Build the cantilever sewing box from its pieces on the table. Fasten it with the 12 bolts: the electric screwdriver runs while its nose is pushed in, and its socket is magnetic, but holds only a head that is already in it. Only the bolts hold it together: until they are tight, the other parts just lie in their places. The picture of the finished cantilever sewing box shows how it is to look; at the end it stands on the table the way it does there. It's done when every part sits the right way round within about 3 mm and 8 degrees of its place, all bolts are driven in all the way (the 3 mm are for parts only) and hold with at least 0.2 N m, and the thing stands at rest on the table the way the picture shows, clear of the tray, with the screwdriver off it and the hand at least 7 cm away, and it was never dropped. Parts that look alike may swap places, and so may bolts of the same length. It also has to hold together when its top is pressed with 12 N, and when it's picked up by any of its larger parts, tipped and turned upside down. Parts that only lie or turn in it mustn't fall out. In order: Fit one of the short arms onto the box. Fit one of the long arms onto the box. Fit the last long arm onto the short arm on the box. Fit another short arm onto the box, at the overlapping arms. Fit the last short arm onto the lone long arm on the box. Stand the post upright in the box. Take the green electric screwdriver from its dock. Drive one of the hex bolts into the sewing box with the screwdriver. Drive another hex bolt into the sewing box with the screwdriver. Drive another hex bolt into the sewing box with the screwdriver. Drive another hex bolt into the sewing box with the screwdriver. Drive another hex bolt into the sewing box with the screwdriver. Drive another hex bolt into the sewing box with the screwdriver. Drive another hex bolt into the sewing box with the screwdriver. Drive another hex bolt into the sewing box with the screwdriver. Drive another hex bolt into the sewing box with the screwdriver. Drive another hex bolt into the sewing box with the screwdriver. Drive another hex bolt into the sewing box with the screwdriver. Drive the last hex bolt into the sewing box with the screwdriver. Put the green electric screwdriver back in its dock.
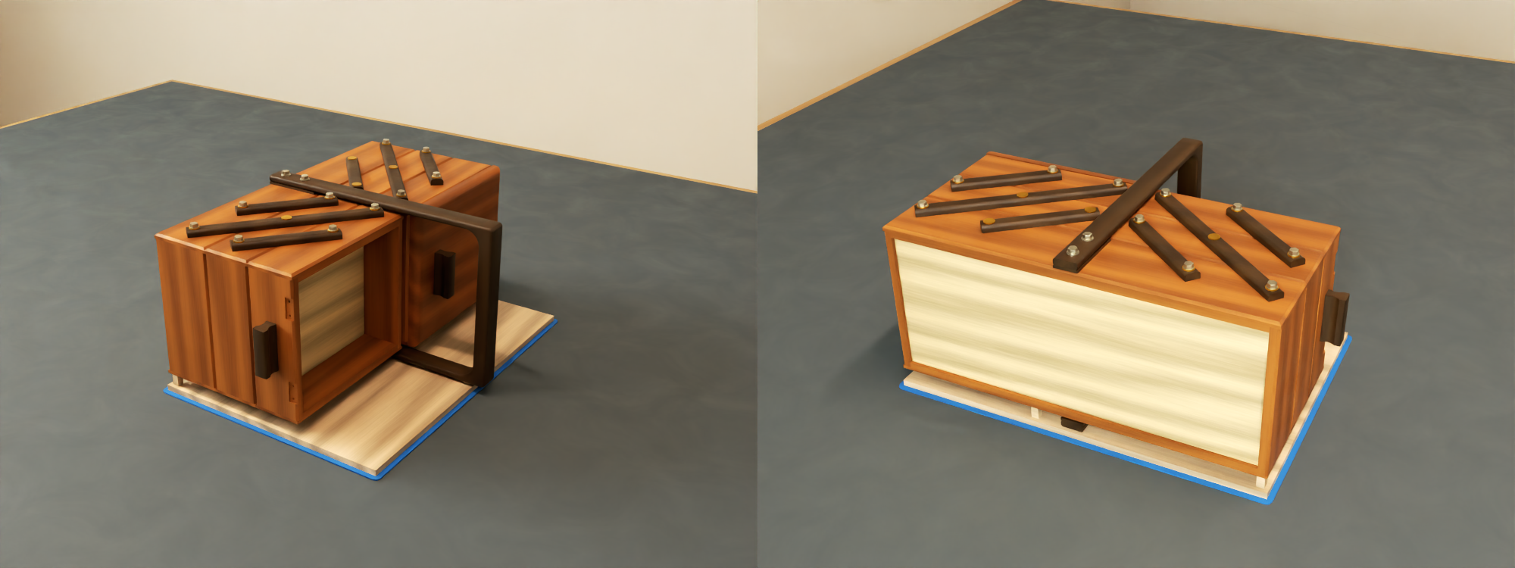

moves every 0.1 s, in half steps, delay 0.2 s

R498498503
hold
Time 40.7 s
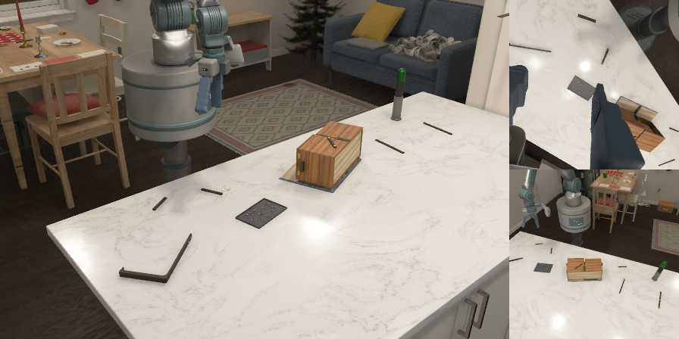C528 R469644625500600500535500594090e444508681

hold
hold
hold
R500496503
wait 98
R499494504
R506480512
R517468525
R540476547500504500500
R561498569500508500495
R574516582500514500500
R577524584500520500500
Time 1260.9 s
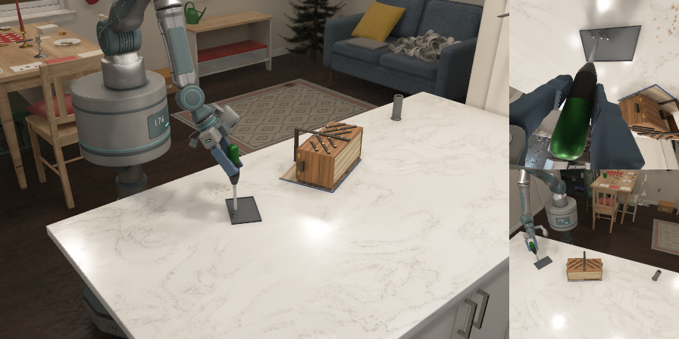C528 R486687606553584490519500598036e427547646

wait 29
R498498499
R496504495
R495510489
R495512489
R496512492
R497510498
R499506502
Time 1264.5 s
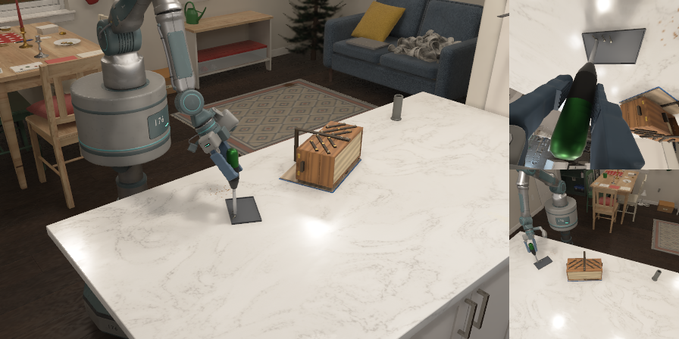C528 R485690603553584490519500598036e427550643

R498500503
R498498503
hold
hold
hold
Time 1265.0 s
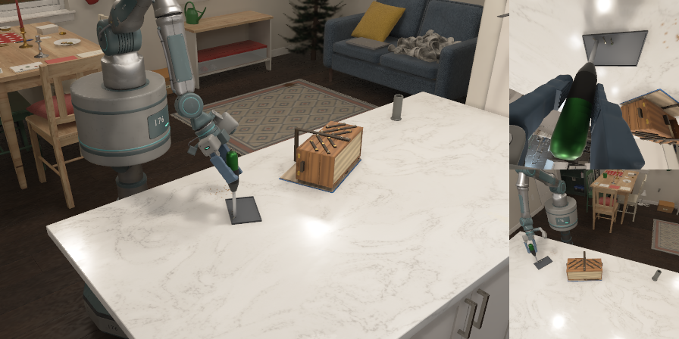C528 R485691603553584490519500598036e427551642

hold
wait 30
R504498505
R512498507500496500500
R517498510500488500500
R513498509500476500500
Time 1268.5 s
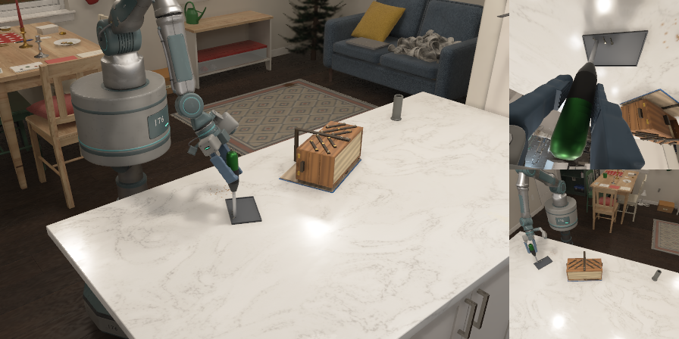C528 R486691603553584490518500598036e428551643

R505498511500464500500
R500498510501454498500
R500498510501450498500
R501498508500448500500
R503500510498448499500
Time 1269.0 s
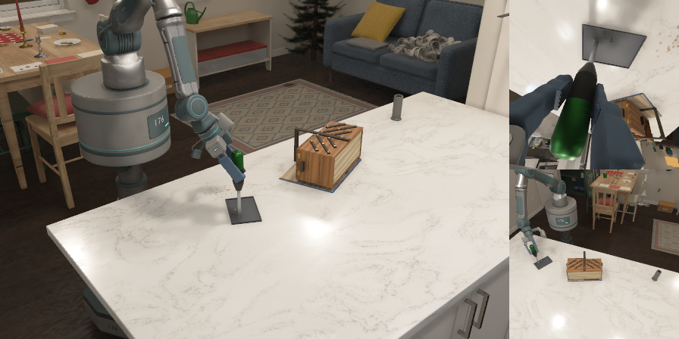C528 R488691605553584508486500599036e427554639

R503500510498446499500
R502498507500448500500
R502498504500448500500
R502498504500448500500
R504498505500448497500
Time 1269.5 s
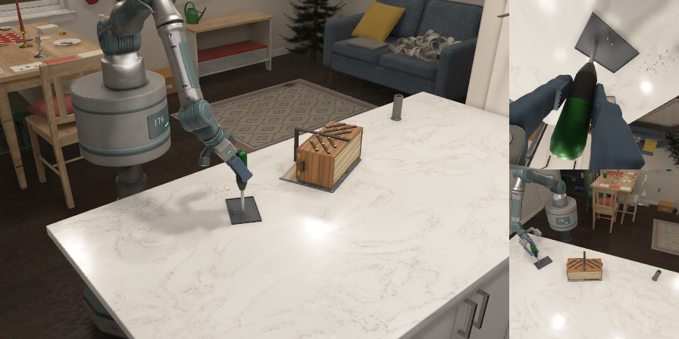C528 R488692606544585530443500582036e428561635

R504498505500448497500
R505498504500448497500
R505498504500446500500
R506498502500446500500
R506498502498448499500
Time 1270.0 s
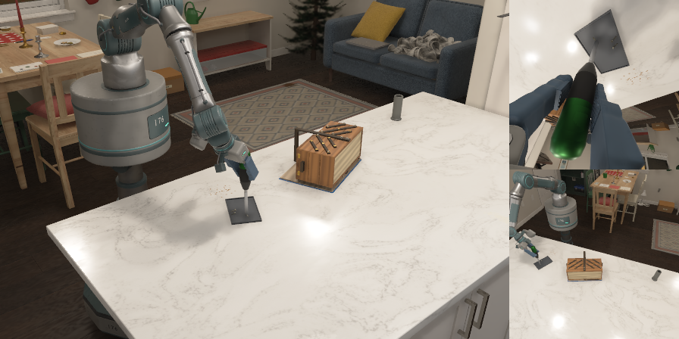C528 R489692606525584547412499548036e433571633

R506498502500448497500
R507498500500448497500
R507498500500450500500
R507498500500454500500
R506498502498460499500
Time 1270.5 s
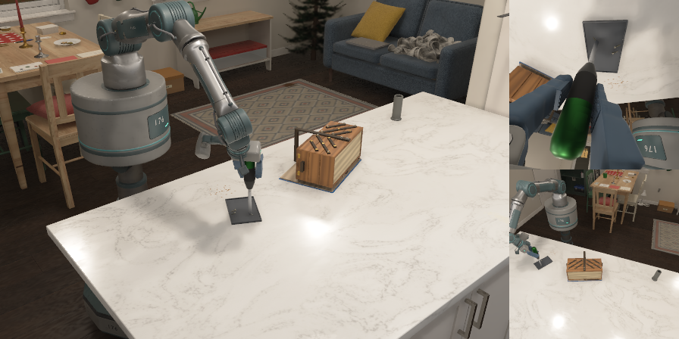C528 R490691605502584554400499504036e440583633

R503498502500472497500
R502498504500486497500
R499492504501498498500
R501480506500506500500
R500474507500514500500
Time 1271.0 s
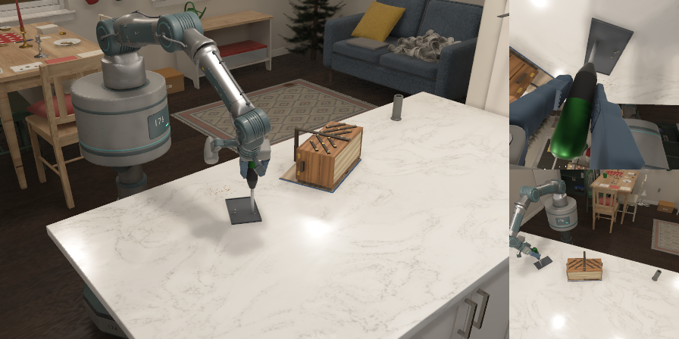C528 R491691605491584553401500483036e444588634

R498476509500526497500
R497486510501536498500
R499486512501544498500
R502486514500550500500
R502484514500554500500
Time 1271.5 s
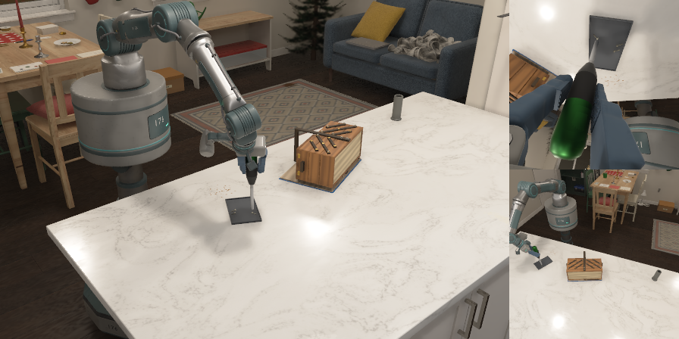C528 R491688607504584554400500508036e440579634

R501484513501554498500
R501486513501552498500
R502486511501548498500
R500486510500542500500
R500492507500532500500
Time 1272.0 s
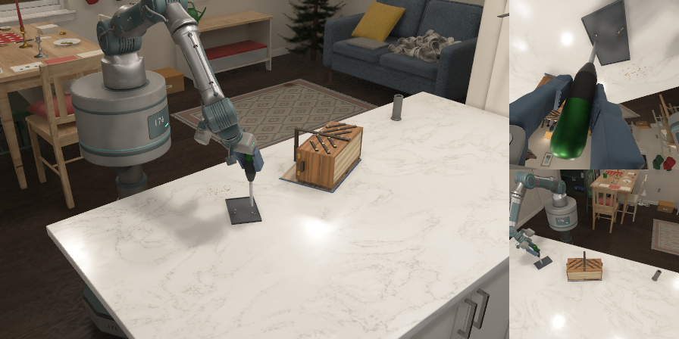C528 R492686610528584547414500552036e433566636

R500504507500522500500
R500508507500512500500
hold
hold
R499494502
